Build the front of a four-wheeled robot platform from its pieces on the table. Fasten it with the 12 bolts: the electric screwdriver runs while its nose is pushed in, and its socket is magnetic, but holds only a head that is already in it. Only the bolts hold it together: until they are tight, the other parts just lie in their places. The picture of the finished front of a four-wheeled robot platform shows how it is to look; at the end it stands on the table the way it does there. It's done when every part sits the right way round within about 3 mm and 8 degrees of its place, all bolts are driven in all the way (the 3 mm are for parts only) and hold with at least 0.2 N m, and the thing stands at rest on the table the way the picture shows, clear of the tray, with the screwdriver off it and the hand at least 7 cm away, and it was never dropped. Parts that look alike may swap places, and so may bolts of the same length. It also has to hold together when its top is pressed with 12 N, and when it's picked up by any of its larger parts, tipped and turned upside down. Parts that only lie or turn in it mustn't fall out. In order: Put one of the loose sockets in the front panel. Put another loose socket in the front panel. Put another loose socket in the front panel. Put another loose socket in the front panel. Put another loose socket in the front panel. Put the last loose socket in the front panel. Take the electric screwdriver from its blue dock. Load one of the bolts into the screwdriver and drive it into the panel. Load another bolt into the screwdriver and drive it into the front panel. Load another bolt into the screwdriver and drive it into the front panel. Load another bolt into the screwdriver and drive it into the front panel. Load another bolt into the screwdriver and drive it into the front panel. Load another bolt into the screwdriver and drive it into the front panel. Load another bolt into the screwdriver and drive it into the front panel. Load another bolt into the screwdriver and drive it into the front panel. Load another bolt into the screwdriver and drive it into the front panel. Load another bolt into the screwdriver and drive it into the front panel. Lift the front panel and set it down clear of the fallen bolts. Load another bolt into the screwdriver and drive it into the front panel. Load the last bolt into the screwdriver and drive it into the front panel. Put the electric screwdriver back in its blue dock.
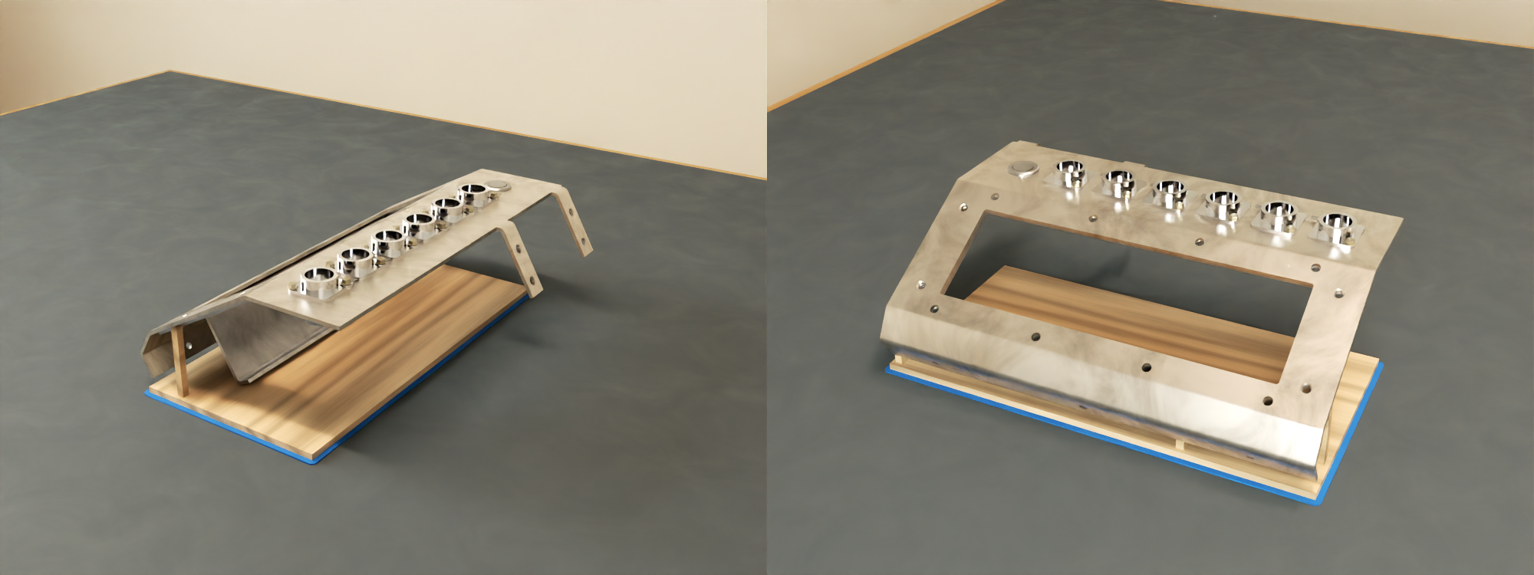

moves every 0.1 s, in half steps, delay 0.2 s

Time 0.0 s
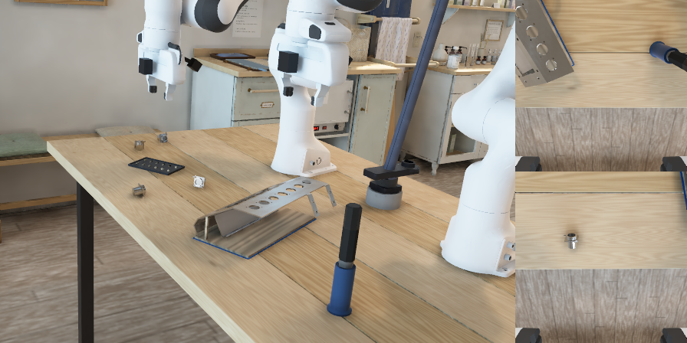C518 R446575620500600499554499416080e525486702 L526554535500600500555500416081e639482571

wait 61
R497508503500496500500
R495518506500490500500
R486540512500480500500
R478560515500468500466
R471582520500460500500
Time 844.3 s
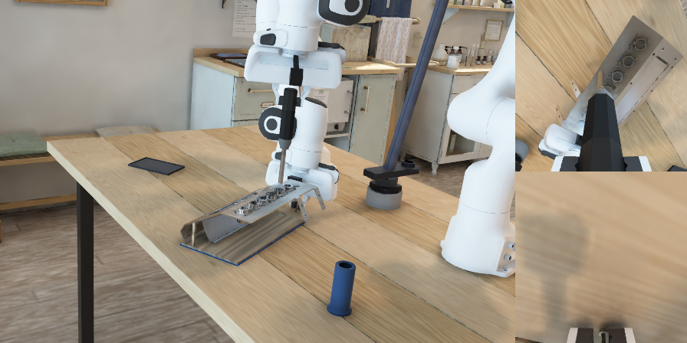C518 R539645625494599489584499446004e519499675 L522562560499600502400499500028e638483579

hold
hold
hold
hold
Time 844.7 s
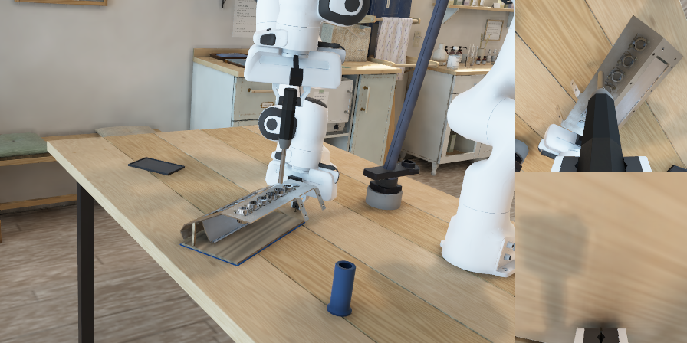C518 R539645625494599489584499446002e519499675 L522562560499600502400499500028e638483579

R500500500500500500507
hold
hold
hold
hold
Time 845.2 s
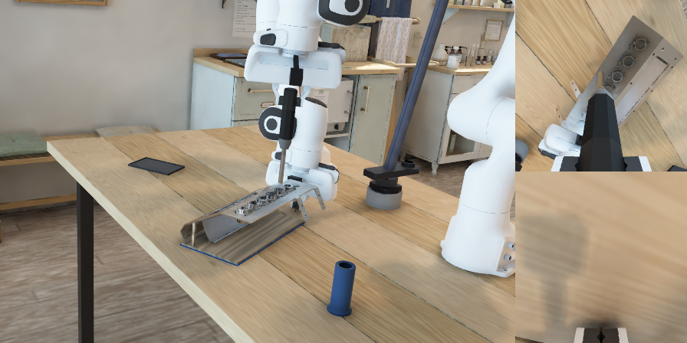C518 R539645625494599489584499446002e519499675 L522562560499600502400499500028e638483579

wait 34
R500496500
R501484501
R501468501
R503448503
R499440504501500499500
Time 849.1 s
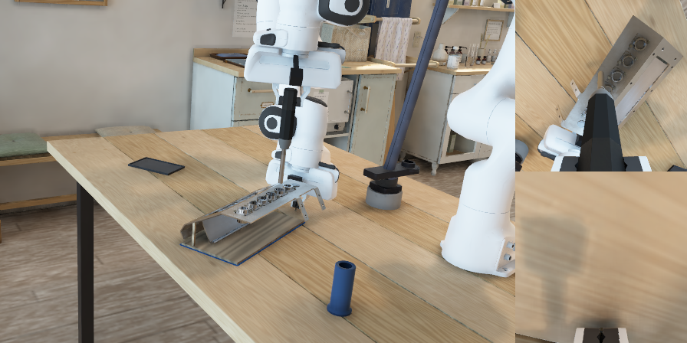C518 R540644625494599489584499446002e520498676 L522562560499600502400499500028e638483579

R489446503506502497500
R476456502507502495500
R472460504508502494500
R463466504511502491500
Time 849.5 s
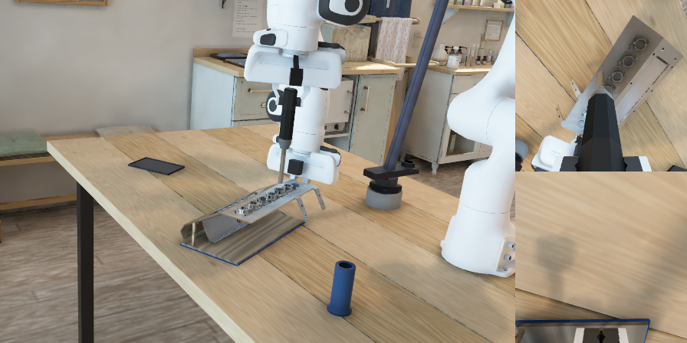C518 R539633626495599491584499446002e526490688 L522562560499600502400499500028e638483579

R455474508515504489500
R452476508515504489500
R447474511518504487500
R431472518525504482500
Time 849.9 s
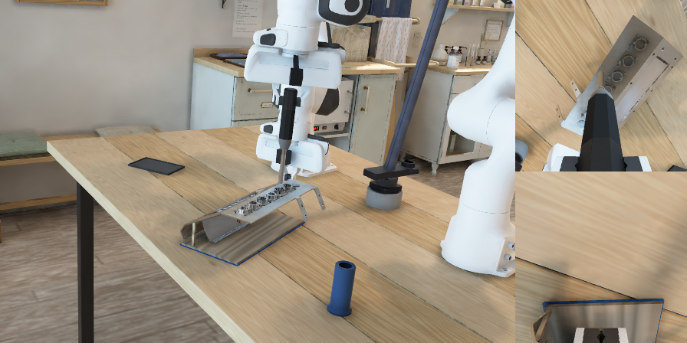C518 R531626627501600499583498445002e533486697 L522562560499600502400499500028e638483579

R415472525530506476500
R408480532534508475500e413512506
R404492539537508474500
R401506545536506476500
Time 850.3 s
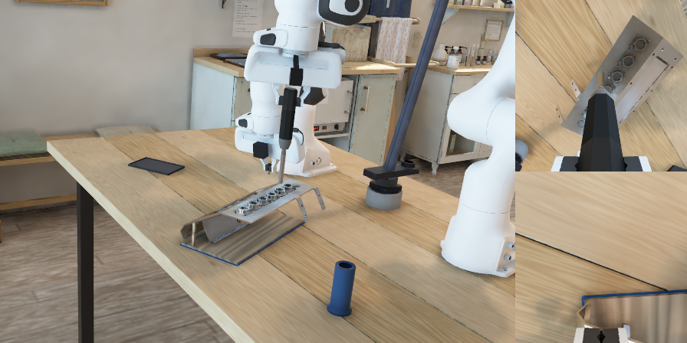C518 R515620631517597517581496442002e529485700 L522562560499600502400499500028e638483579

R401520548536506476500
R409532552536504476500
R417542554535504480500
R433552549529502483500 L500498500501500499500
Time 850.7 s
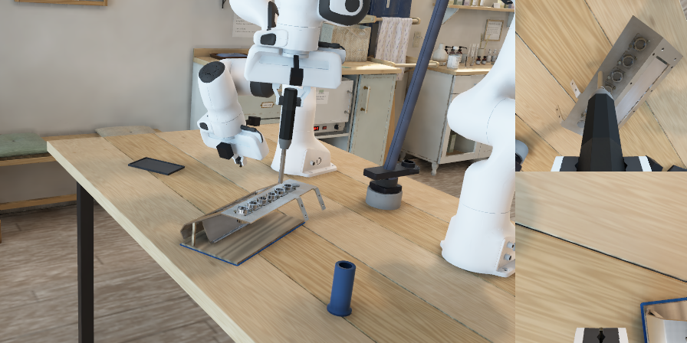C518 R497621639533587536578496438002e509492701 L522562560499600502400499500028e638483579

R451560539522502488500
R471562525514500494500
R486556512
R496546504503498503500
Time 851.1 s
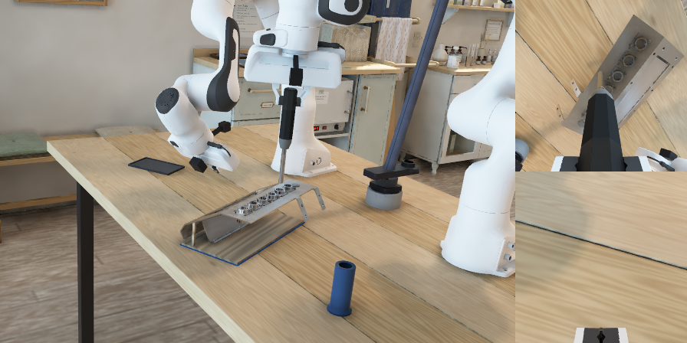C518 R483631649546573551576498435002e489505699 L522562560500600503400500500028e638483579

R499534501
R500518500
hold
hold
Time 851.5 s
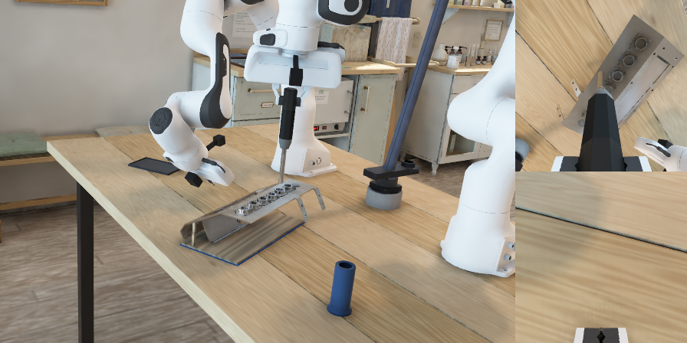C518 R482640650546571554576499435002e484512696 L522562560500600503400500500028e638483579

hold
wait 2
R500504500
R500508500e490508505
R501510501500502500500
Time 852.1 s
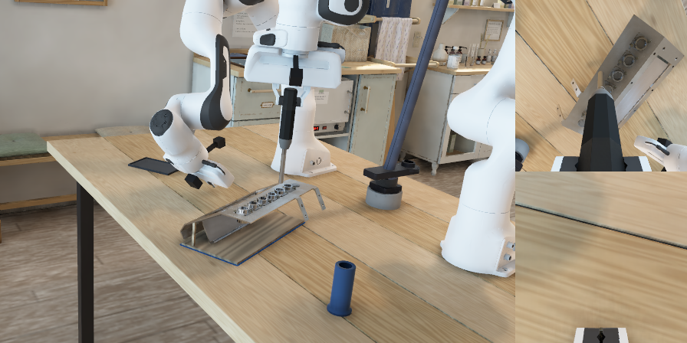C518 R482641650546571554576500435002e484512695 L522562560500600503400500500028e638483579

R501510501
R499508501
hold
R499502499
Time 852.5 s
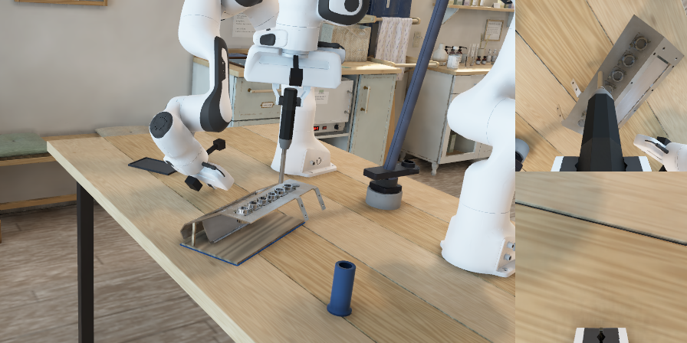C518 R482643650546571553576500435002e482514696 L522562560500600503400500500028e638483579

R500502500
hold
R501502501
R500502500
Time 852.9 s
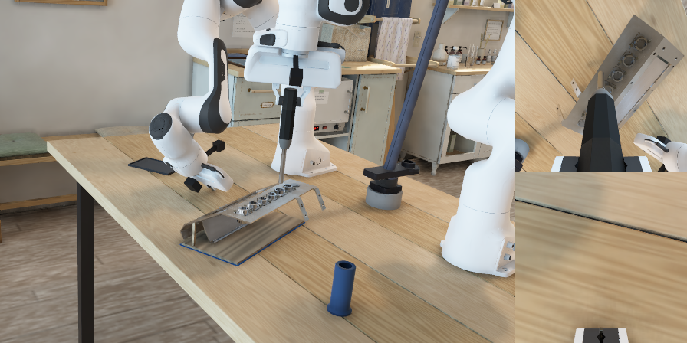C518 R481643650546571553576500435002e482514696 L522562560500600503400500500028e638483579

hold
hold
hold
hold
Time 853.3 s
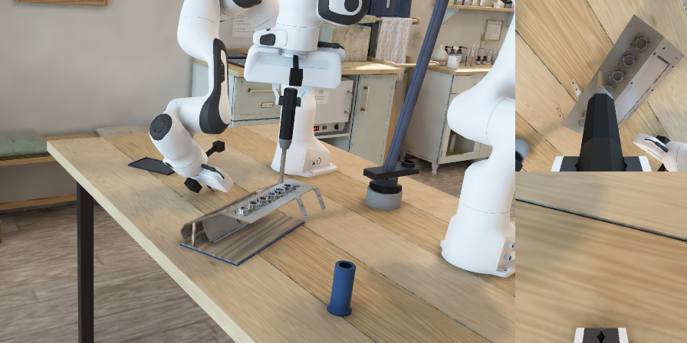C518 R481644650546571553576500435002e481514696 L522562560500600503400500500028e638483579

hold
hold
hold
R500500500500500500515
R500500500500500500512
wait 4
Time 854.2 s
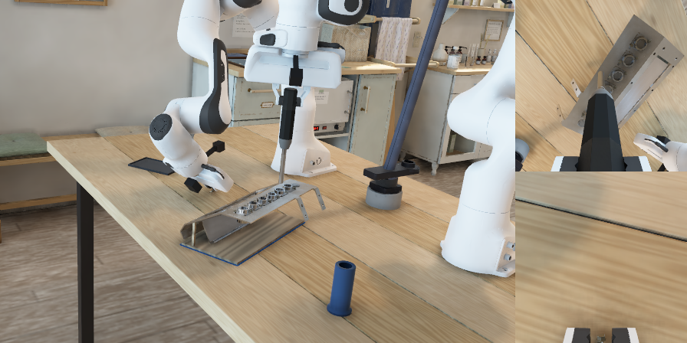C518 R481644650546571553576500435014e481514696 L522562560500600503400500500028e638483579

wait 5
R500490500
R500480500499500501500
R499476499488500510500
R496482496474500522500
R493492493456500539500
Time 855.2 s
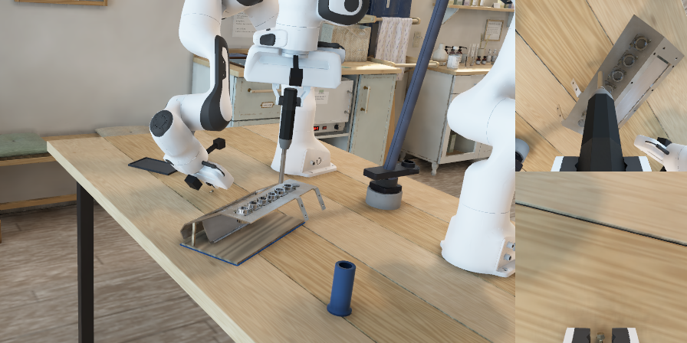C518 R482641650545572552576500435014e483513696 L522562560500600503400500500028e638483579

R491504489444500549497
R490508491441500549500
R491508492447500543500
R495504493460500531500
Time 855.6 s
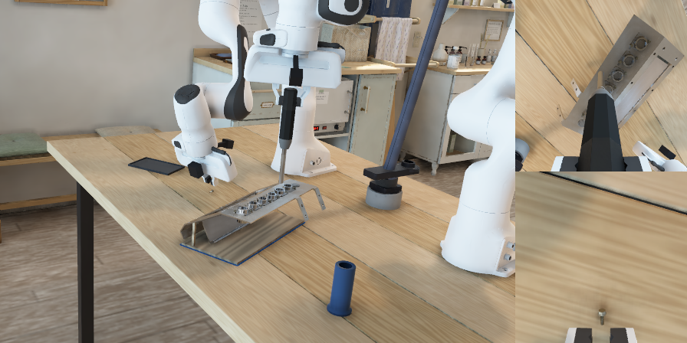C518 R479641648517596520576501435011e496498703 L522562560500600503400500500028e638483579

R500502494474498519500
R500502497488498510500
R500502500496500504503
hold
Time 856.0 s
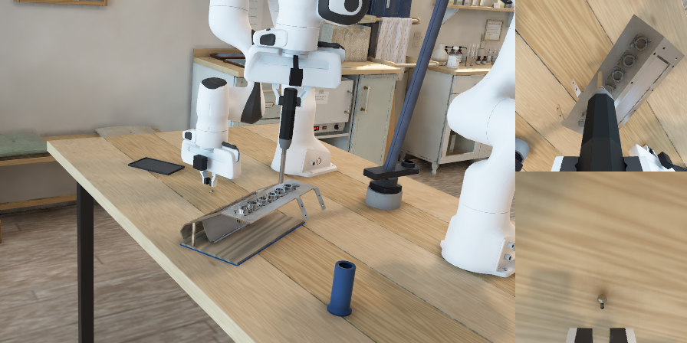C518 R479641647500600500576500435011e500496702 L522562560500600503400500500028e638483579

hold
R500500500500500500497
hold
hold
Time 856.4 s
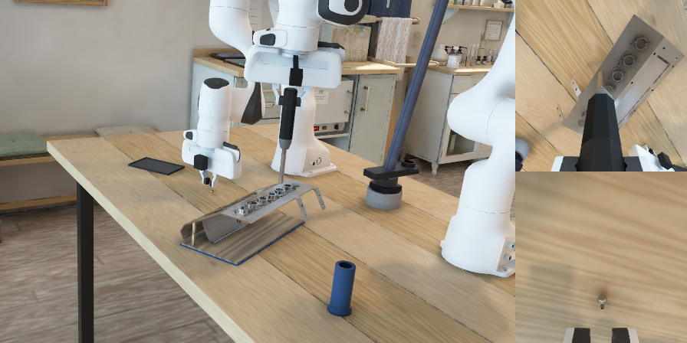C518 R479641647500600500576500435012e500496702 L522562560500600503400500500028e638483579

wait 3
R500500500500500500503
hold
hold
R500500500500500500497
hold
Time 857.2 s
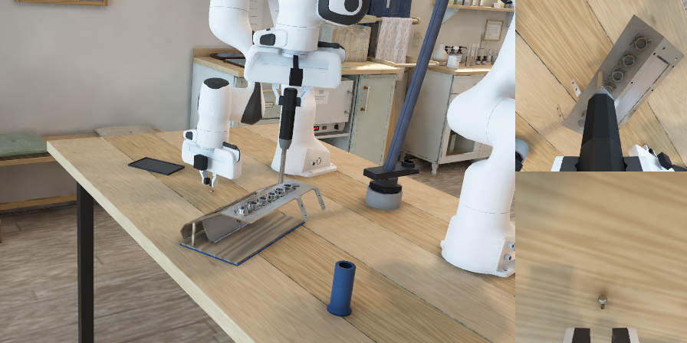C518 R479641647500600500576500435014e500496702 L522562560500600503400500500028e638483579

hold
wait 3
R500500500500500500503
hold
hold
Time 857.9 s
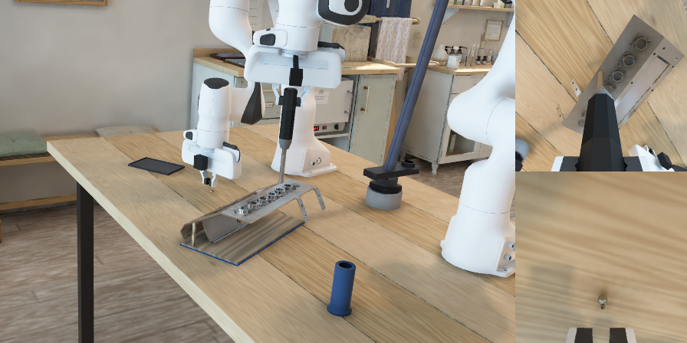C518 R479641647500600500576500435011e500496702 L522562560500600503400500500028e638483579

R500500500500500500497
hold
hold
hold
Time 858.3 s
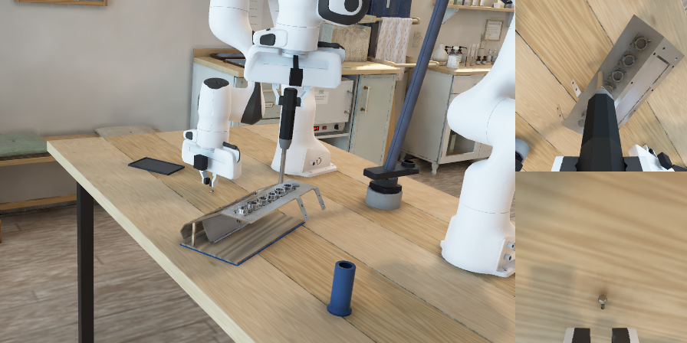C518 R479641647500600500576500435014e500496702 L522562560500600503400500500028e638483579

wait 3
R500500500500500500503
hold
R500500500500500500497
hold
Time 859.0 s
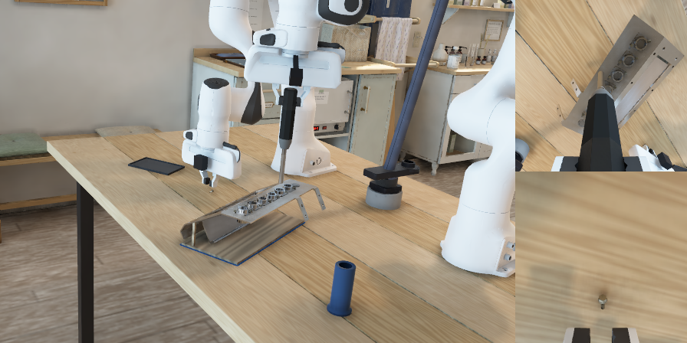C518 R479641647500600500576500435014e500496702 L522562560500600503400500500028e638483579

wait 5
R500500500500500500503
hold
R501502499
R501510499499498499500
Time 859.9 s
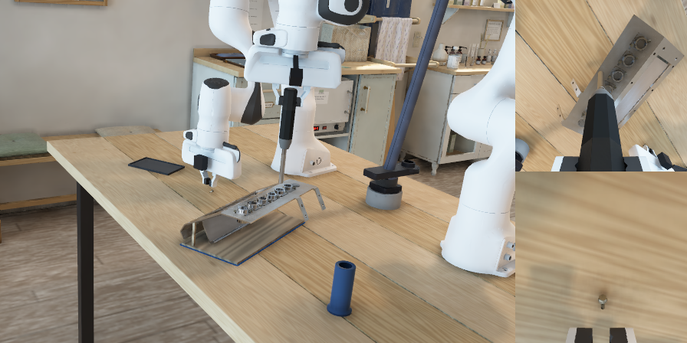C518 R479641647500600500576500435011e500496702 L522562560500600503400500500028e638483579

R501518499499496499497
R500520500
R500514500500498500500
R500508500
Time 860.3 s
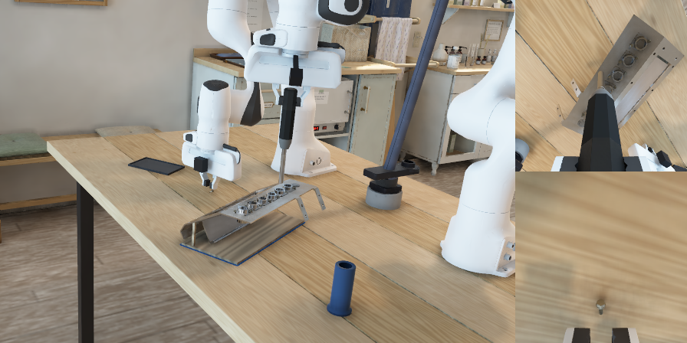C518 R479643647500600500577499436011e498497701 L522562560500600503400500500028e638483579

R500504500
R500502500
R500502500500500500503
hold
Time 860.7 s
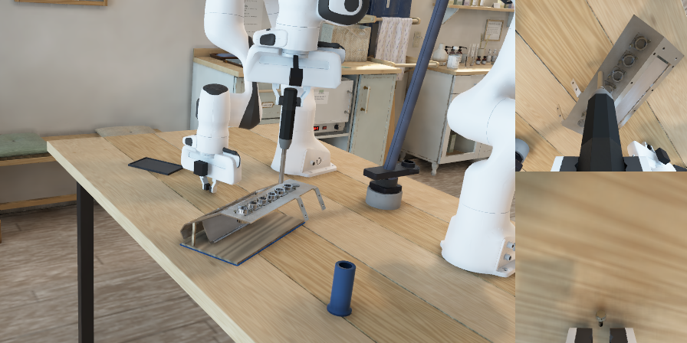C518 R479645647500600500578499437011e497499699 L522562560500600503400500500028e638483579

hold
R500500500500500500497
hold
hold
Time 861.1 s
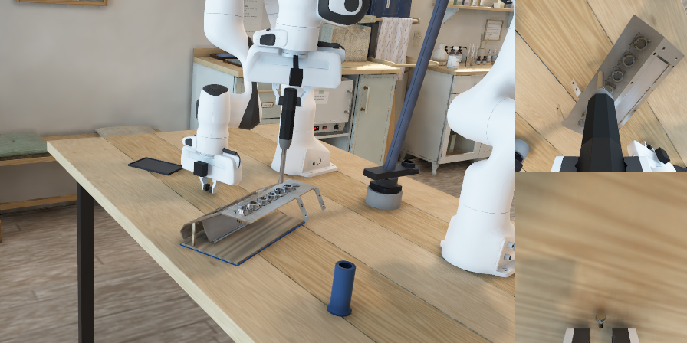C518 R479646647500600500578499437014e496499699 L522562560500600503400500500028e638483579

hold
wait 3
R500500500500500500503
hold
R500500500500500500497
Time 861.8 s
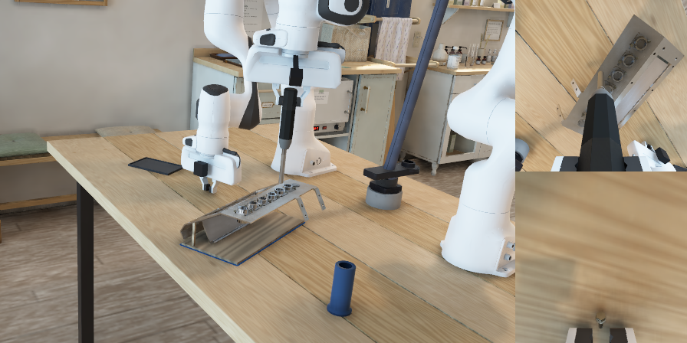C518 R479646647500600500578499437011e496499699 L522562560500600503400500500028e638483579

hold
hold
hold
hold
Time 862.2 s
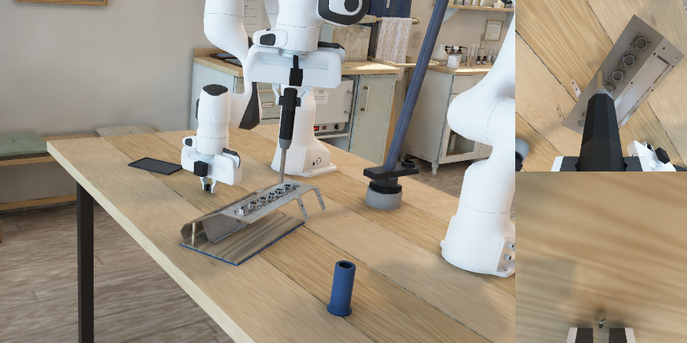C518 R479646647500600500578499437011e496499699 L522562560500600503400500500028e638483579

hold
hold
R500500500500500500503
hold
hold
R500500500500500500497
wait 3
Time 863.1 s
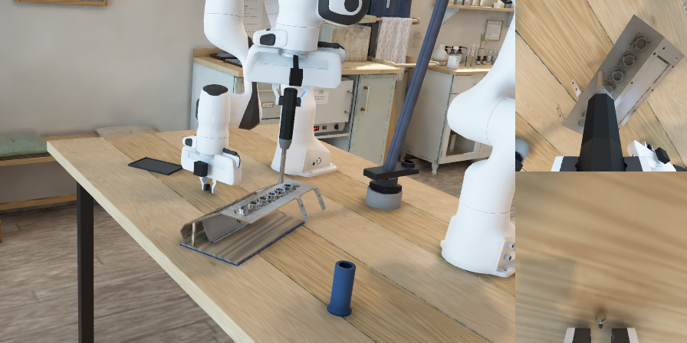C518 R479646647500600500578499437014e496499699 L522562560500600503400500500028e638483579

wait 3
R500500500500500500503
hold
hold
R500498500500500500497
hold
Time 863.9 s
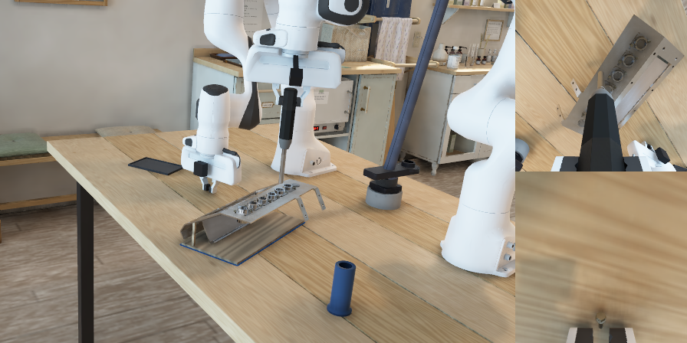C518 R479646647500600500578499437013e496499699 L522562560500600503400500500028e638483579

hold
hold
hold
hold
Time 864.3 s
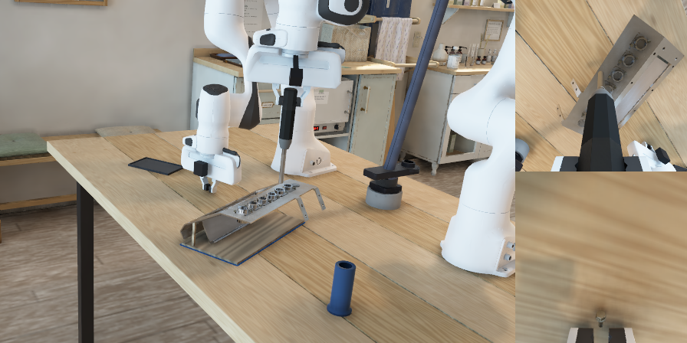C518 R479645647500600500578499437010e497499699 L522562560500600503400500500028e638483579

hold
hold
hold
R500502500
hold
R499502501
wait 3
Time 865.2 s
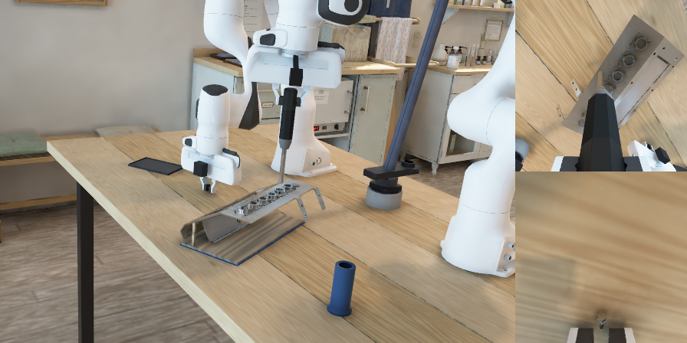C518 R479646647500600500578499437010e496499699 L522562560500600503400500500028e638483579

hold
R501502501
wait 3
R500502500
hold
hold
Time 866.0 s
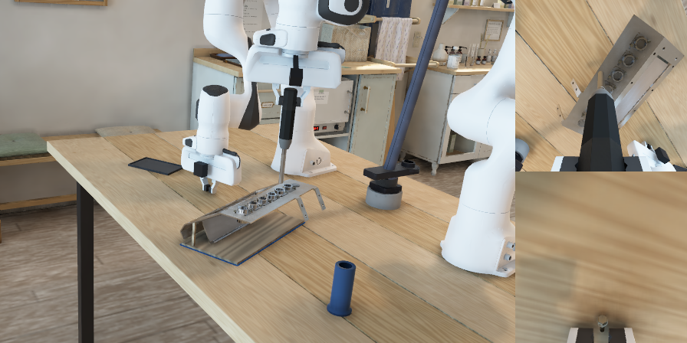C518 R479646647500600500578499437010e496499699 L522562560500600503400500500028e638483579

R500500500499502501500
hold
R500500500500500500500
hold
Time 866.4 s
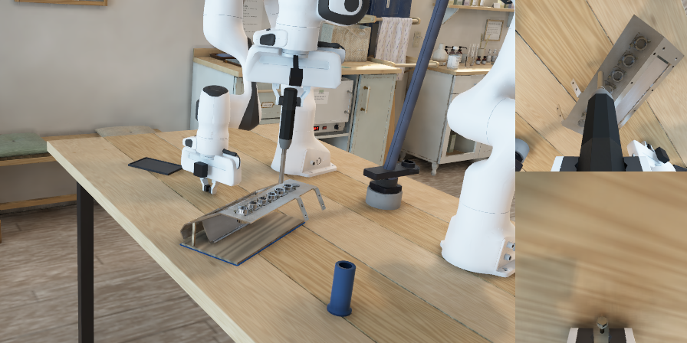C518 R479646647500600499577499436010e496499699 L522562560500600503400500500028e638483579

hold
R499500501
hold
hold
hold
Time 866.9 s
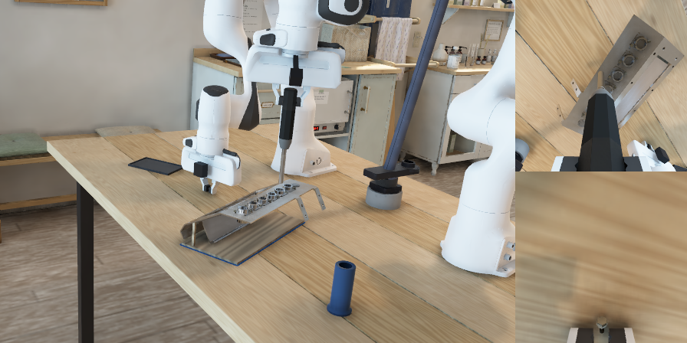C518 R479646647500600499577499437010e496499699 L522562560500600503400500500028e638483579

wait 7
R501502499
hold
R500502500
hold
hold
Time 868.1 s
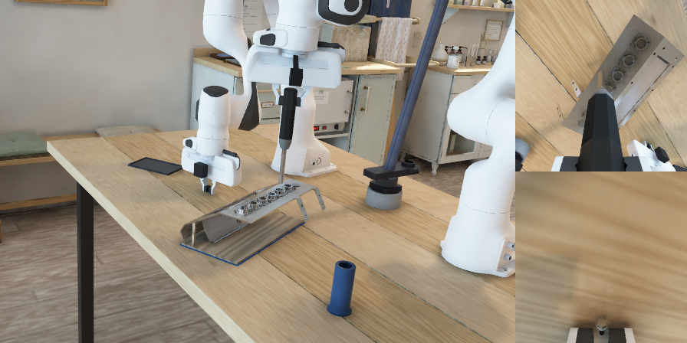C518 R479647647500600499577499436010e496500698 L522562560500600503400500500028e638483579

hold
hold
hold
R500498500
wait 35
R500500500500500500490
hold
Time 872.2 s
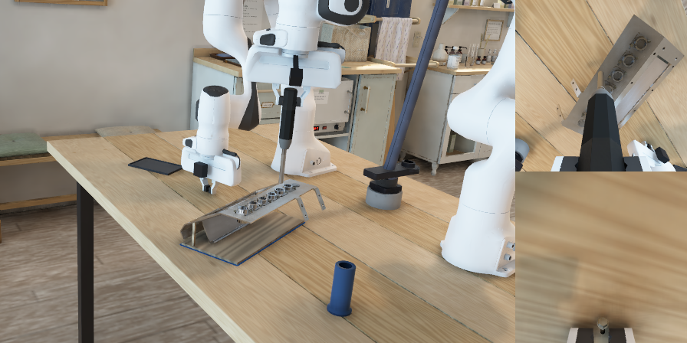C518 R479647647500600499577499436010e496500699 L522562560500600503400500500028e638483579

hold
hold
hold
hold
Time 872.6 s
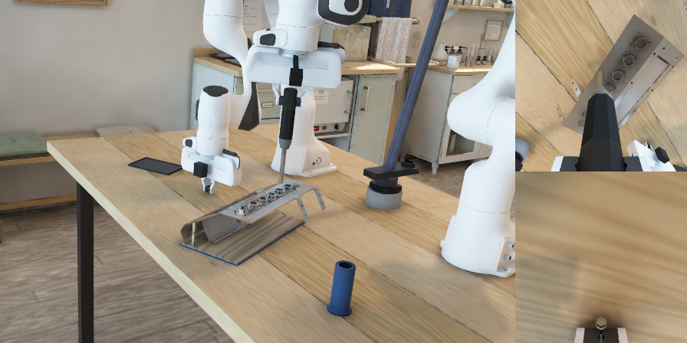C518 R479647647500600499577499436002e496500699 L522562560500600503400500500028e638483579

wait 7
R500496500 L499498501
R500486500 L496496510
R500472500499502499500 L491494524
R500448497494512492500e528470550 L482490546
R501434496488524484500 L476488562
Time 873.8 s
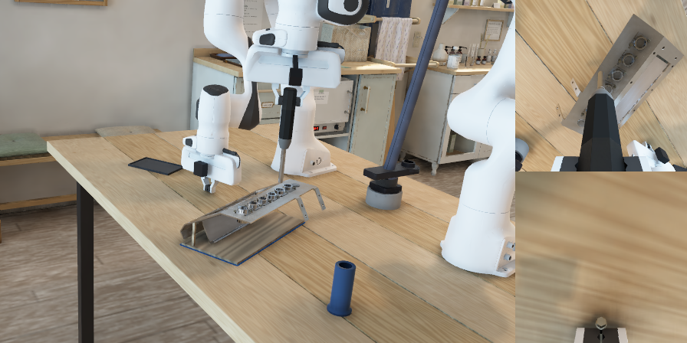C518 R479645647500600499577499436002e497499699 L522562561500600503400500500028e638483579

R504444496482538472500 L473484570
R508460494480548463500 L475484572500500500500
R508464494480556454500e463522610 L472482578
R507458493479560446500 L467480583
